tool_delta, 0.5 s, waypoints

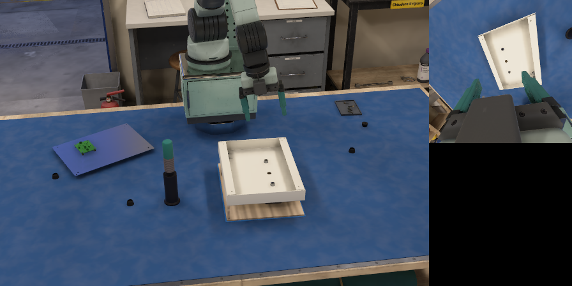R 121 745 1380, 18 98 -1, -98 18 5, 90. Camera 1024, -1 52 85, 100 3 0

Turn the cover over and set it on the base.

R492643507519505518495
